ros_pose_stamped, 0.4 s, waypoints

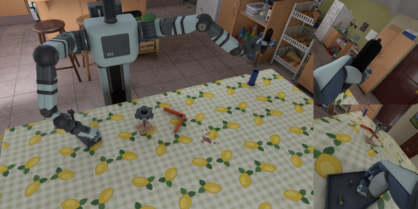R 443 -214 4, -19 8 -98, 37 93 0, 5, tips 15 27 90, 15 52 92, 5 36 62, -8 34 55. L 353 854 294, 56 83 2, 83 -56 -1, 0, tips 13 -47 98, 19 -45 104, 3 -43 103, -11 -43 103. Base. Camera 1212 -162 882, -69 25 -68, 34 94 1
right_pose: {position: {x: 0.4430, y: -0.2138, z: 0.0035}, orientation: {x: -0.187, y: -0.977, z: -0.019, w: 0.103}}
right_gripper: {position: 0.0045}
right_thumb: {thumb_x: 0.0145, thumb_y: 0.0270, thumb_z: 0.0902}
right_index: {index_x: 0.0150, index_y: 0.0517, index_z: 0.0919}
right_middle: {middle_x: 0.0052, middle_y: 0.0365, middle_z: 0.0622}
right_ring: {ring_x: -0.0082, ring_y: 0.0340, ring_z: 0.0551}
left_pose: {position: {x: 0.3530, y: 0.8540, z: 0.2939}, orientation: {x: -0.621, y: -0.324, z: -0.628, w: 0.338}}
left_gripper: {position: 0.0000}
left_thumb: {thumb_x: 0.0126, thumb_y: -0.0470, thumb_z: 0.0984}
left_index: {index_x: 0.0191, index_y: -0.0447, index_z: 0.1041}
left_middle: {middle_x: 0.0030, middle_y: -0.0426, middle_z: 0.1034}
left_ring: {ring_x: -0.0106, ring_y: -0.0427, ring_z: 0.1026}
base: {forward: 0.0000, left: 0.0000, turn_left: 0.000}

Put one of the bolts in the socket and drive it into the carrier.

right_pose: {position: {x: 0.4430, y: -0.2138, z: 0.0009}, orientation: {x: -0.187, y: -0.977, z: -0.019, w: 0.103}}
right_gripper: {position: 0.0050}
right_thumb: {thumb_x: 0.0146, thumb_y: 0.0270, thumb_z: 0.0903}
right_index: {index_x: 0.0149, index_y: 0.0518, index_z: 0.0920}
right_middle: {middle_x: 0.0052, middle_y: 0.0365, middle_z: 0.0623}
right_ring: {ring_x: -0.0082, ring_y: 0.0340, ring_z: 0.0552}
left_pose: {position: {x: 0.3528, y: 0.8535, z: 0.2949}, orientation: {x: -0.623, y: -0.325, z: -0.627, w: 0.337}}
left_thumb: {thumb_x: 0.0205, thumb_y: -0.0528, thumb_z: 0.0957}
left_index: {index_x: 0.0171, index_y: -0.0348, index_z: 0.1000}
left_middle: {middle_x: 0.0035, middle_y: -0.0418, middle_z: 0.1022}
left_ring: {ring_x: -0.0105, ring_y: -0.0423, ring_z: 0.1025}
